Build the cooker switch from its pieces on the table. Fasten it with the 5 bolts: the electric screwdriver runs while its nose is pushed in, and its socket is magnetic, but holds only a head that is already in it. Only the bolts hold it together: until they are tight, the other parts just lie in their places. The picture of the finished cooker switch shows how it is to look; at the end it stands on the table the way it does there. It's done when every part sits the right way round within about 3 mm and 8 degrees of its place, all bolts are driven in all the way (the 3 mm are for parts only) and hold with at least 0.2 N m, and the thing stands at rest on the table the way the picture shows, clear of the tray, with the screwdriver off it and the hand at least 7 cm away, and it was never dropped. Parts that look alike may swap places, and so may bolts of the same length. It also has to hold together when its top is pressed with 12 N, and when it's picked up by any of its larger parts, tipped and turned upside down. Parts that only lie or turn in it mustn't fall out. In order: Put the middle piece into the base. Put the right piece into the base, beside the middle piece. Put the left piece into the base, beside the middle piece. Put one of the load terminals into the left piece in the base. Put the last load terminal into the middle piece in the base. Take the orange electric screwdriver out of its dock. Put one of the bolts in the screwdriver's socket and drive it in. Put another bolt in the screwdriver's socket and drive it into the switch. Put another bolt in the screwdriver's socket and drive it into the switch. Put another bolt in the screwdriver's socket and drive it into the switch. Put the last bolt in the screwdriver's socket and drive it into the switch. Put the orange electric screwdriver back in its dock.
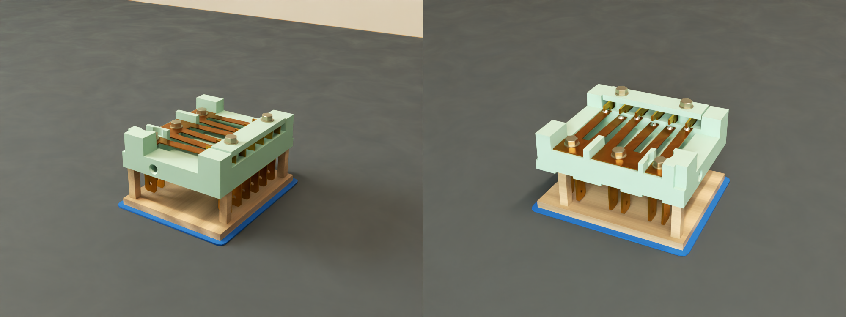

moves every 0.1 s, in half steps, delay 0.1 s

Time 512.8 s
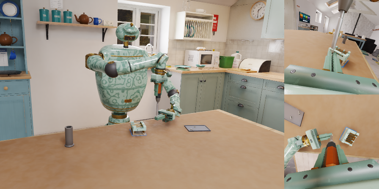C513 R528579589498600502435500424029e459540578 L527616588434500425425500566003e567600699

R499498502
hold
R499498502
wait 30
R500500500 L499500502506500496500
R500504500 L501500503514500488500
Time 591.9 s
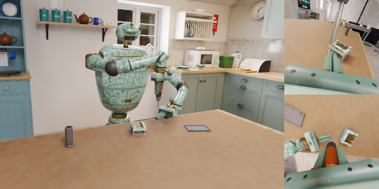C513 R528576588499600502435501424029e460538578 L528616589435521427425500567003e583585696

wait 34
R498498504
R497502507
R497506512
R496508514
R496506514
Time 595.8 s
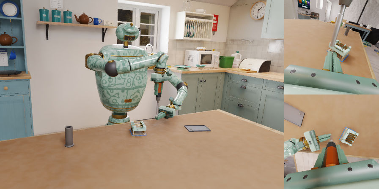C513 R528578590499600502435500424029e459539578 L528616589435521427425500567003e583585696

R496502509
hold
R499498502
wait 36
R499498502
R500502500
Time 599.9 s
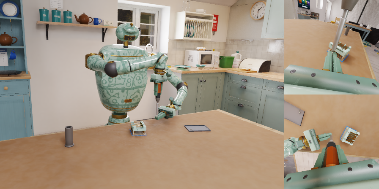C513 R528579591499600502435501424029e459540578 L528616589435521427425500567003e583585696

R500504500
R500506500
R499506502
R499508502
R499508502
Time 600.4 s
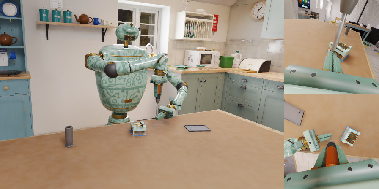C513 R528581591499600502435500424029e459541578 L528617590435522427425500567003e583585696

R499510502
R499510502
R499510502
R499508502 L496492500495500507500
R497508501 L494492498488500512500
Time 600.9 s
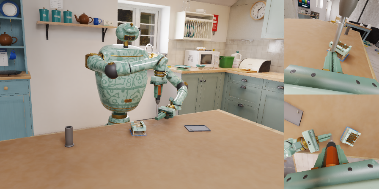C513 R528582591498600501435500424029e459542578 L528617590435521427425500567003e583585697

L494494498483500514500e446562520
R498506504 L494494498480500515500
R500506504 L494494498482498516500e441554512
L497494497486498513500
R500500504 L499496497
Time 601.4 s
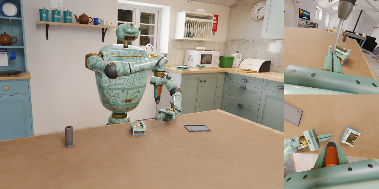C513 R528583591498600501435500424029e459542578 L527616589434501425425500566004e570599700

R500494504 L499496497497500503500
R498492504
L497498501499500502500
hold
hold
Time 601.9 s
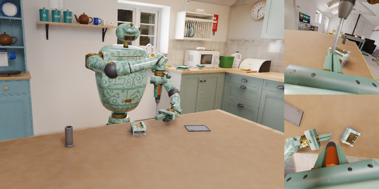C513 R528582591498600501435500424029e459541578 L527616589433499425425500567003e568600700

hold
hold
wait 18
L500500500500500500514
L500500500500500500508
hold
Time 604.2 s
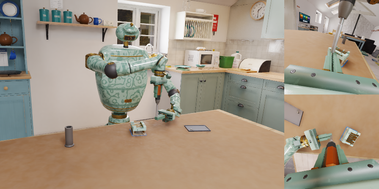C513 R528582591499600501435500424029e459542578 L527616589433499425425500567017e568600700

hold
Le493504501
hold
L503500503506500496500e502500505
R500496500 L509500508514500488500
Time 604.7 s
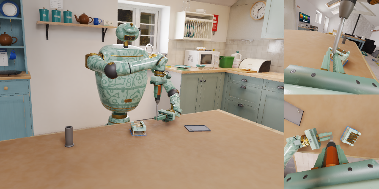C513 R528582591499600502435501424029e459542578 L527616589433502425425499567011e568600700

R496492498 L512500512519500482500
R485486494 L514500513519500480500
R464486487e470498483 L512500512515500485500
R440494478
R423502471 L499498502503500499500
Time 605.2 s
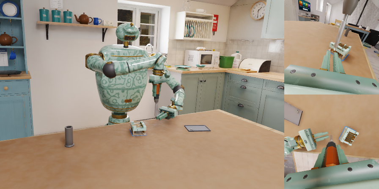C513 R521580588499600502435501424029e452541574 L530616591435520427425500566011e579590701

R416506468
R415508466e419512472
R417508465
R421510466
R434514472 L499498502
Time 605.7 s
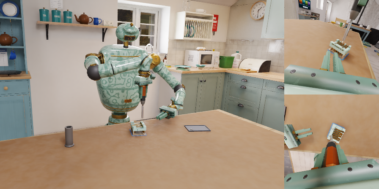C513 R501582579499600502435501424029e430544567 L530616591435521427425499566011e579590701

R452520480
R476520490e478522501
R491514496
R497506501
hold
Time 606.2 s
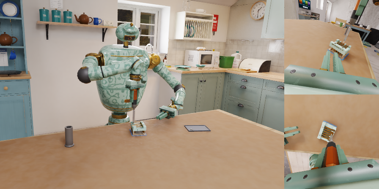C513 R492587575499600502435501424029e423548567 L530616591435521427425499566011e579590701

hold
hold
hold
hold
hold
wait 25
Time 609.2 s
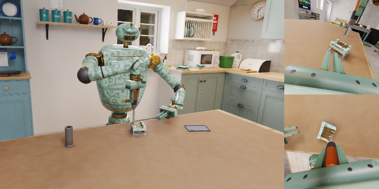C513 R492587576499600502435501424029e423548567 L530616591435521427425499566011e579590701

hold
hold
hold
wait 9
R502498496
R505500493
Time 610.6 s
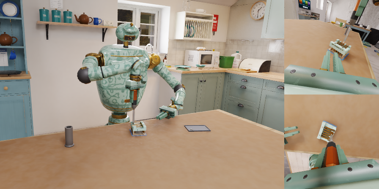C513 R492587575499600502435501424029e423549567 L530616591435521427425500566011e579590701

R504502495
R501504498
R500502500
R502502501
hold
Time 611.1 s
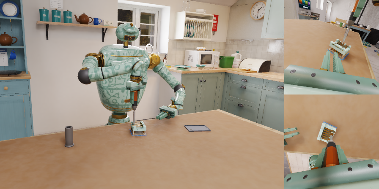C513 R493589574499600502435501424029e424550567 L530616591435521427425499566011e579590701

R503496503
hold
R498496504
R496498500
R496498498
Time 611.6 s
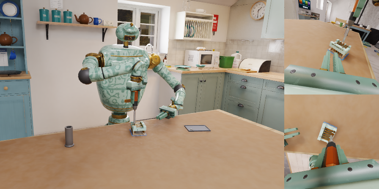C513 R493589575499600502435501424029e424549567 L530616591435521427425499566011e579590701

R499498497
R501498498
R502498501
R501498503
R498498504
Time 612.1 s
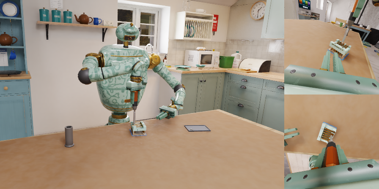C513 R493589574499600502435501424029e424550567 L530616591435521427425499566011e579590701

hold
R497498501
R498500499
hold
hold
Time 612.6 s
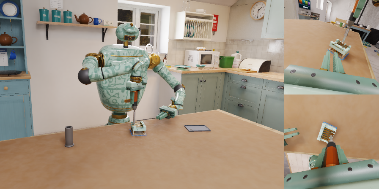C513 R493589574499600502435501424029e424550567 L530616591435521427425500566011e579590701

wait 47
R499498502
R499496502499500502500
R499494502
hold
R497498501
R497500503
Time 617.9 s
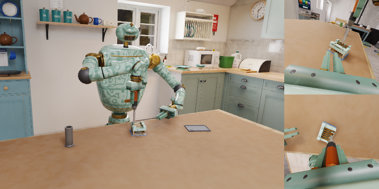C513 R493589575498600502435500424029e424549567 L530616591435521427425499566011e579590701

R497500501
hold
R499498497
R501498498
R503498499
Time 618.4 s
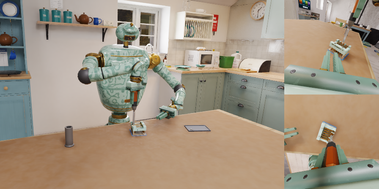C513 R493589574498600502435500424029e424549567 L530616591435521427425500566011e579590701

hold
R501496503
R500498504
hold
R498498504
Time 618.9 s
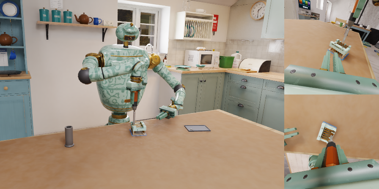C513 R493589575498600502435500424029e424549567 L530616591435521427425499566011e579590701

R497498503
hold
R498498499
R500500500
hold
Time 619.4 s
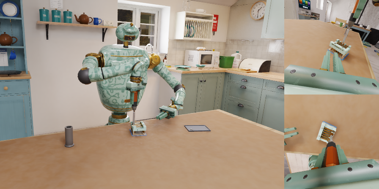C513 R493590575498600502435500424029e424550567 L530616591435521427425499566011e579590701

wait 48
R500498500
R500502500
R500504500
hold
R499500502
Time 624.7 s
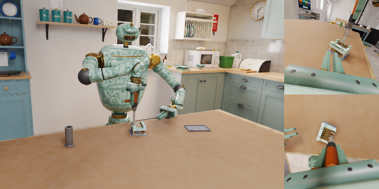C513 R493591575498600502435500424029e424550567 L530616591435521427425499566011e579590701

R501498503
hold
R499498502
hold
R497498501
R498498499
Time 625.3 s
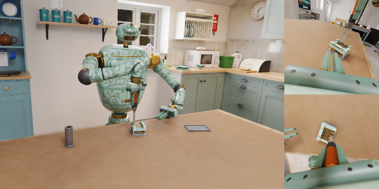C513 R493591575498600502435500424029e424550567 L530616591435521427425500566011e579590701

R499498497
hold
R501500498
R502500501
R503500503
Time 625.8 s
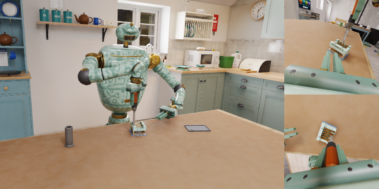C513 R493591574498600503435501424029e424550567 L530616591435521427425500566011e579590701

R500498504
R498498504
R499500502
R499502502e499512502
R500504500
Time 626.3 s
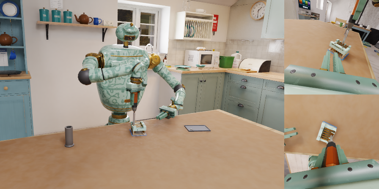C513 R493591575498600502435500424029e424551567 L530616591435521427425500566011e579590701

R498506499
R498506499
R501506498
hold
R503504499
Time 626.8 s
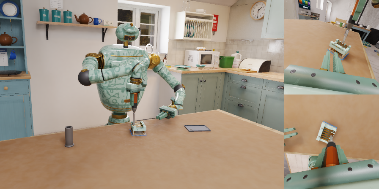C513 R493592575498600502435500424029e424552568 L530616592435521427425500566011e579590701

R502504501
R501504503
R498504504
hold
hold
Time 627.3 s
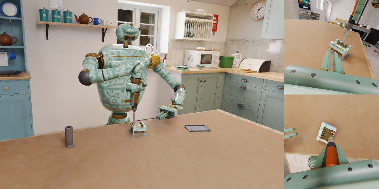C513 R493592575498600501435500424029e424552568 L530616591435521427425500566011e579590701

R500504500
hold
hold
hold
hold
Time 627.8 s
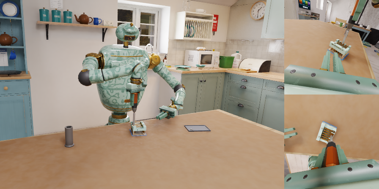C513 R493592575498600502435500424029e424552568 L530616591435521427425500566011e579590701

hold
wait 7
L496500498
R500506500 L490498493
L481498488
R500506500 L472500484
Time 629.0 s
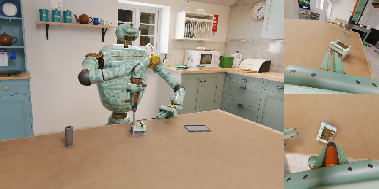C513 R493592575498600502435500424029e424552568 L527616590435521427425500566011e579590699

R500506500 L468502482
L468502482
R500506500 L468502482
R500508500 L467502481
L467500480500500500497
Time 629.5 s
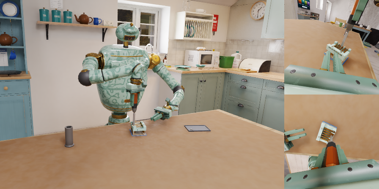C513 R493592575497600502435500424029e424552568 L519617585435520427425500566011e576592693

L467500480
R499508502 L467500481500500500497
L467502481
L467500481
L468500484
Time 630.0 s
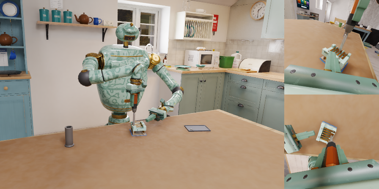C513 R493593575498600502435500424029e424553568 L510617580435520427425499566000e574592685

L473504486
R502508501 L483510493
L490512498
R500506500 L496508498
R500506500 L498506499
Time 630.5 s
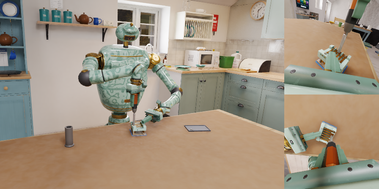C513 R493593575497600502435500424029e424553568 L506619578435520427425500566000e571594682

L500506500
R499508502
hold
hold
hold
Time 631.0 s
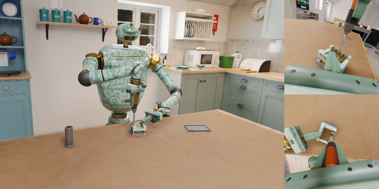C513 R493593575498600501435500424029e424553568 L506619578435520427425500566000e570594682

hold
hold
hold
hold
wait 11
R500496500
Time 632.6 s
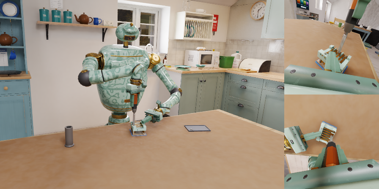C513 R493593575498600501435500424029e424553568 L506619577435520427425499566000e570594682

R499474502
R499466502
R501472503
hold
L502504501
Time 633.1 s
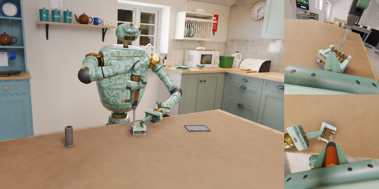C513 R493588575498600502435500424029e424548567 L506619577435520427425499566000e571594682

L507500503502500496500
L514494508501500492500
R499498502 L529490513502504481500
L556494515501510461500
L578502516502516444500
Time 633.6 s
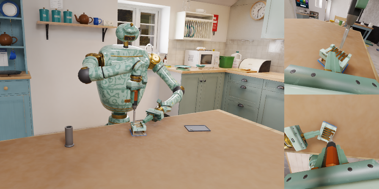C513 R493588575498600502435500424029e424548567 L512618580436530429428510569000e581583680

L590510513503520436500
L596516511505526433500
L599516512506530431500
L600516515509534434509
L601518517512538437500
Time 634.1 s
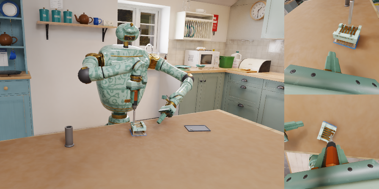C513 R493588575498600502435500424029e424548567 L539622583451568445464542583002e591561677

L601516517513542440500
L600512517516546442500
L598510516519548445500
L600510517522552449500
L601510517525554452500
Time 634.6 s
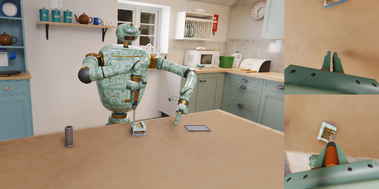C513 R493588575498600502435500424029e424548567 L563626587473591469517536592008e591553670

L601508517527554457500
L591508515529550462500
L570506510525540472500
L545504506517526481500
L520502504508512492500
